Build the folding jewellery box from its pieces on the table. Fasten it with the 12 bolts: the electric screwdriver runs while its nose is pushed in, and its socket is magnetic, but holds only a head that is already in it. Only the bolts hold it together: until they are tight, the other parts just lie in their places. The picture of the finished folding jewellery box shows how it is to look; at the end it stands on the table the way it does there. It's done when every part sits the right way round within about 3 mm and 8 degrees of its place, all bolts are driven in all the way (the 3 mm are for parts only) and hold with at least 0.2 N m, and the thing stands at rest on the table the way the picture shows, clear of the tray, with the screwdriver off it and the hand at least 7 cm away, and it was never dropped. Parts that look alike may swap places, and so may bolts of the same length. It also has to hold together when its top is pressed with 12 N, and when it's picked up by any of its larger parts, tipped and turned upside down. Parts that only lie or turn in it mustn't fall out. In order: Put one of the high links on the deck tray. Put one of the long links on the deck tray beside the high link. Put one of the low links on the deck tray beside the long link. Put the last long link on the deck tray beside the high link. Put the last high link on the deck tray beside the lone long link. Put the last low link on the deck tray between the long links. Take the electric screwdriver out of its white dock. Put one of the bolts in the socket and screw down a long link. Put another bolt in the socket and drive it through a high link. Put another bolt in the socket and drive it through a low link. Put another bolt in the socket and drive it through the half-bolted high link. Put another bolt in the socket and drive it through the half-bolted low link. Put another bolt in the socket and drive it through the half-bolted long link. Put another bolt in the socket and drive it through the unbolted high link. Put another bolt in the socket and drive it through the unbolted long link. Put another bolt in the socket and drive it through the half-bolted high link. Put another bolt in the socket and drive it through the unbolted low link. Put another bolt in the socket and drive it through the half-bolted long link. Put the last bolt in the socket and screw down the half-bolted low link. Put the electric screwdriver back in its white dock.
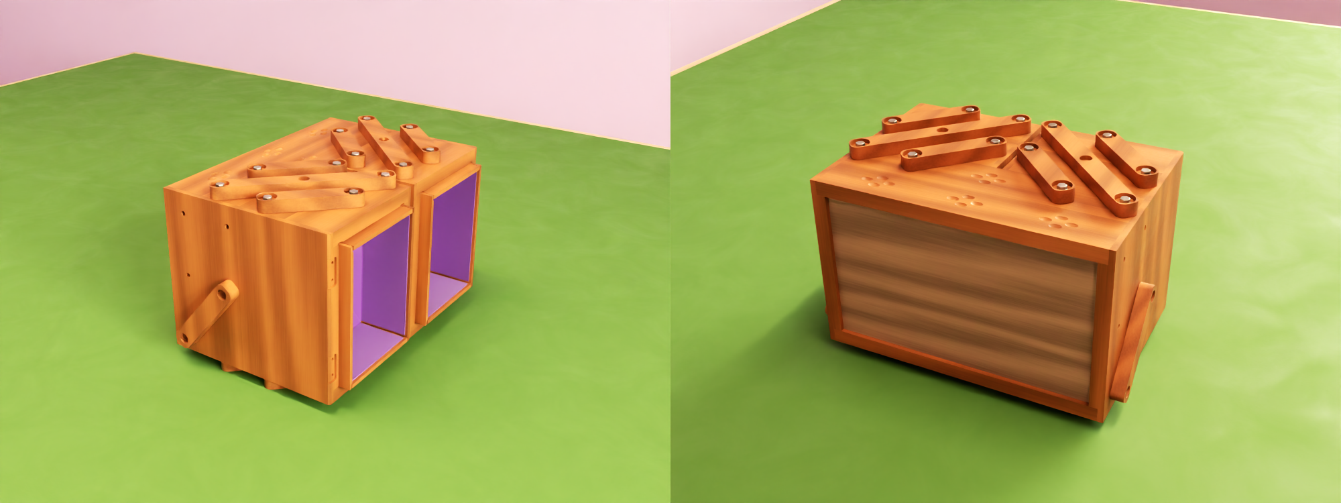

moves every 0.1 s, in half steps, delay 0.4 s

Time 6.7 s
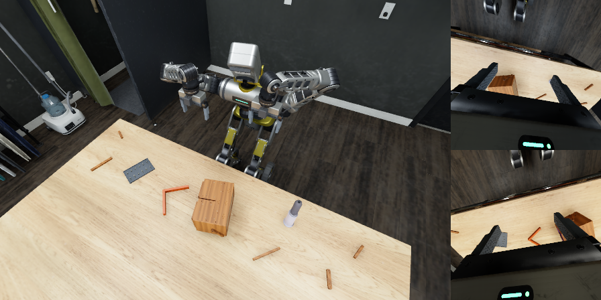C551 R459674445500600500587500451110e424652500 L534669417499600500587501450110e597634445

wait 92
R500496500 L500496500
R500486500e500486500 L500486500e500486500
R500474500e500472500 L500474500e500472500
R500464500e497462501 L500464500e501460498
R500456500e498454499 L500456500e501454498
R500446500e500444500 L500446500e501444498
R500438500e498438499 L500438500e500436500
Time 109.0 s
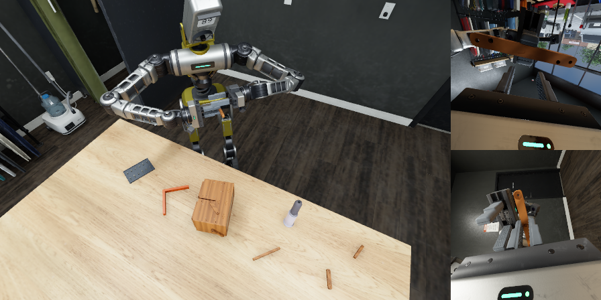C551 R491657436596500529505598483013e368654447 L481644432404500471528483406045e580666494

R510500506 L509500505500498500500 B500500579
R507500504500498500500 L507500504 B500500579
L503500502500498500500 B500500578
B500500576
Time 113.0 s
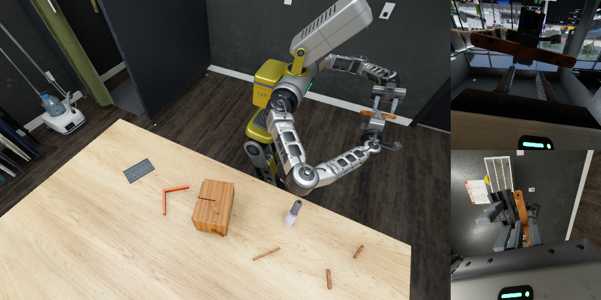C551 R652657417552500585515598491013e554654343 L647644408448500415584483449045e672667525

B554500500
B550500500
B545500500
B540500500
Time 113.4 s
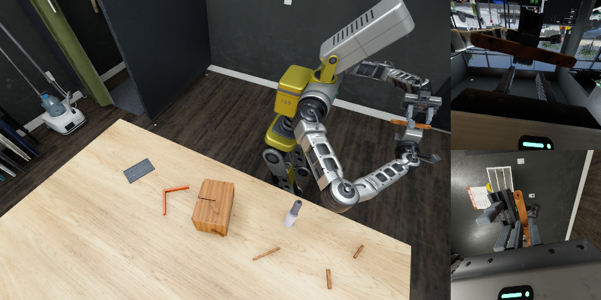C551 R676657403552500585515598491013e579654328 L671644393448500415584483449045e697667510

B534500500
B529500500
B523500500
B517500500
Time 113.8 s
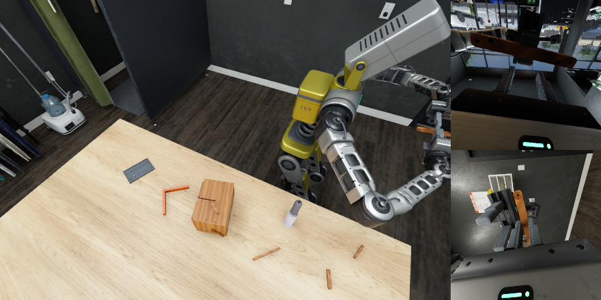C551 R695657391552500585515598491013e598654317 L690644382448500415584483449045e716667499

B511500500
B505500500
B501500497
R497500498500502500500 L495500497 B500500491
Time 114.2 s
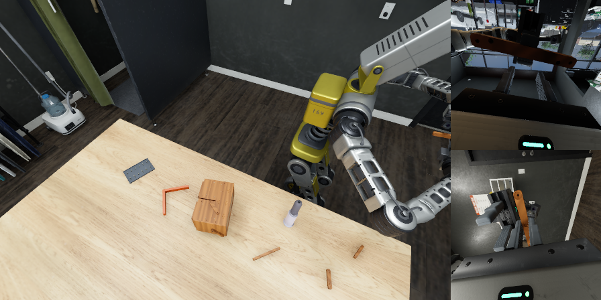C551 R705657385552500585515598491013e609654310 L700644376448500415584483449045e727667492

R493500489500504500500 L492500490500504500500 B500500483
R488500481500506500500e476492497 L487500483500506500500 B500500475
R486500480500506500500 L484500481500506500500 B500500467
R485500482500506500500 L483500482500506500500 B500500460
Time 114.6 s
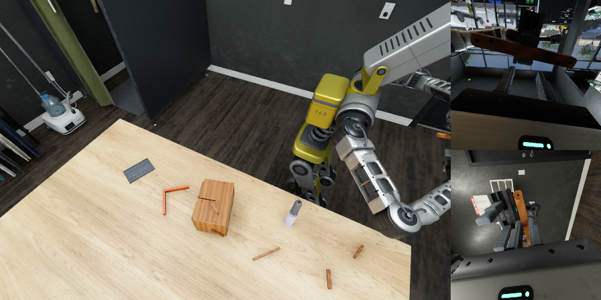C551 R706657384553500585515598491013e612654308 L701644375447499415584483448045e730667490

R485500482500506500500 L484500483501506498500 B501500453
R485500482500506500500 L483500485501506498500 B501500447
R486500485500506500500 L485500486500506500500 B500500441
R487500487500506500500 L484500488500506500500 B499500436
